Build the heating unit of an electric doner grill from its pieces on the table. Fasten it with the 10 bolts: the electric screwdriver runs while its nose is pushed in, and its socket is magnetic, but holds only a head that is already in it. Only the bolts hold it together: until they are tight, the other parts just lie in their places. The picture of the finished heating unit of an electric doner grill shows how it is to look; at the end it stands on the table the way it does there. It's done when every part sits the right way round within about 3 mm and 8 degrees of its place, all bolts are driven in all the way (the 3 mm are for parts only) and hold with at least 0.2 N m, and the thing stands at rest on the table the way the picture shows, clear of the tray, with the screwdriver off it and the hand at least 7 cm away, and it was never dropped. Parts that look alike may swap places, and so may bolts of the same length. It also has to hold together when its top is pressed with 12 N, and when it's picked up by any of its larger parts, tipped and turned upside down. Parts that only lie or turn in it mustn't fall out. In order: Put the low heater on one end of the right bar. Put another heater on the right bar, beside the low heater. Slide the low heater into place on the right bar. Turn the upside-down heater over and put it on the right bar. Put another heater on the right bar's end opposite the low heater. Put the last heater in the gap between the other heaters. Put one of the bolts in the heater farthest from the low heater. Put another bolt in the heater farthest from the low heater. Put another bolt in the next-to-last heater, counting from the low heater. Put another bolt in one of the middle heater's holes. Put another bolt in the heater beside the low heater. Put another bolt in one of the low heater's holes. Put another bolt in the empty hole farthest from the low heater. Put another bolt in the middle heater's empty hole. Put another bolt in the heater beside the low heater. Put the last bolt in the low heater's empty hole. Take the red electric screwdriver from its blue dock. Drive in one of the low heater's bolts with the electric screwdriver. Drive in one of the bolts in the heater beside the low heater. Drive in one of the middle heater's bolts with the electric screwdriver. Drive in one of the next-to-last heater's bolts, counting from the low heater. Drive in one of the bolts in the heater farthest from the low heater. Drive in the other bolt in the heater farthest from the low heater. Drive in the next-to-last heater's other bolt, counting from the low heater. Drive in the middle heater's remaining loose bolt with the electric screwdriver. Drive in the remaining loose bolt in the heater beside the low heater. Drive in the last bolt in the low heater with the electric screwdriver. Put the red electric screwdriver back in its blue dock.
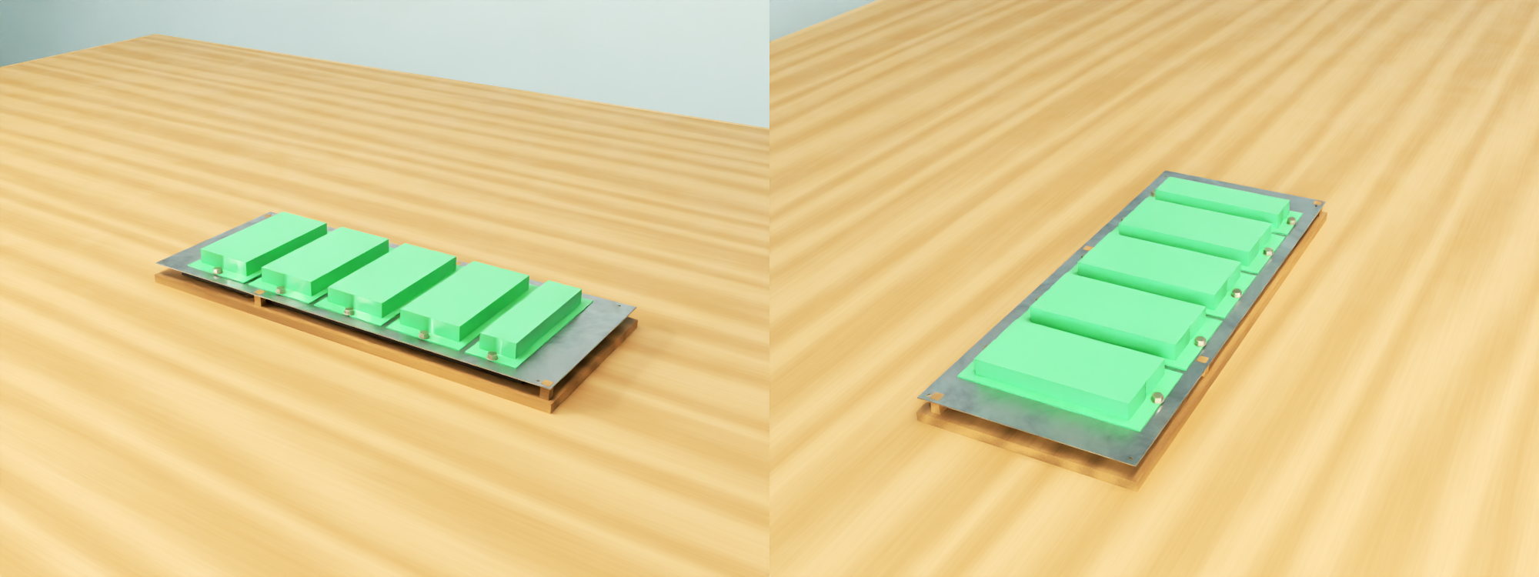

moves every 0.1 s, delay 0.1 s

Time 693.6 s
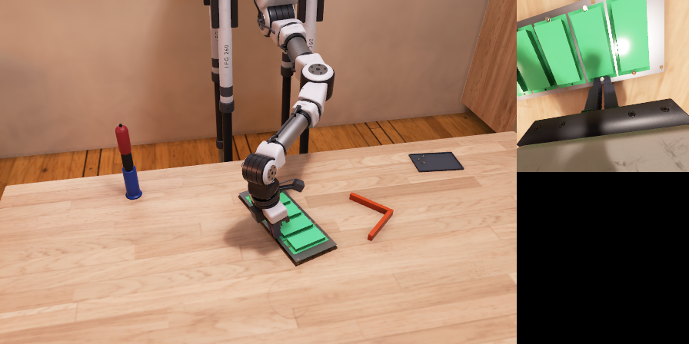C536 R511719478519598511549500413006e539646551

R500500501
R499501501
R499501500
R500501499
hold
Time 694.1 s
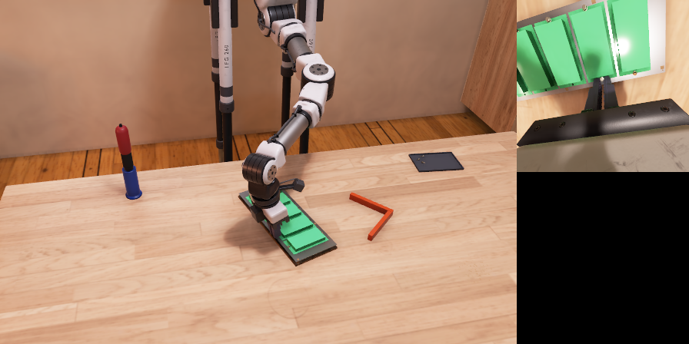C536 R511719478519598511549500413006e539646551

R501501500
R501502500
R500502501
R499501501
R498501500
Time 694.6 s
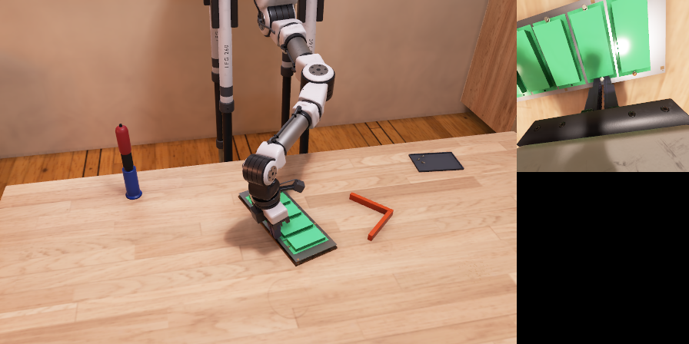C536 R511720478519598511549500413006e539646551

R499501499
hold
R501501499
hold
R501502500
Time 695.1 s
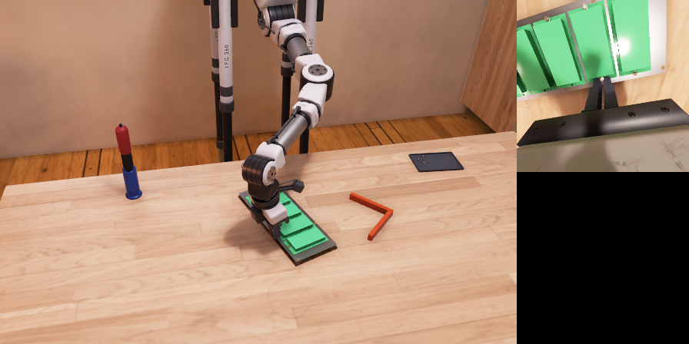C536 R511720478519598511549500413006e538646551

R500502500
hold
R500502499
hold
hold
